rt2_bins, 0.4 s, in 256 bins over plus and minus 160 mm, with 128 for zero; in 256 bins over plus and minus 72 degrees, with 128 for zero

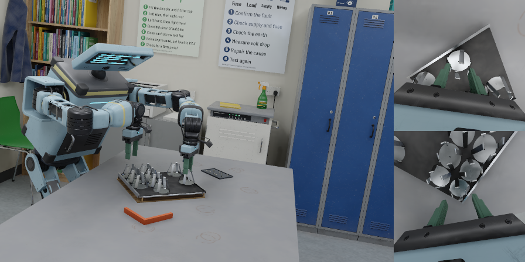R 392 -22 131, 1 1 -100, 27 -96 0, 58. L 619 105 94, 0 0 -100, 27 -96 0, 43. Base. Camera 1652 -1440 649, -54 82 -20, 82 56 11

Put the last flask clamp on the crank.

0 128 128 128 128 128 128 122 128 128 127 128 128 128 179 128 128 128
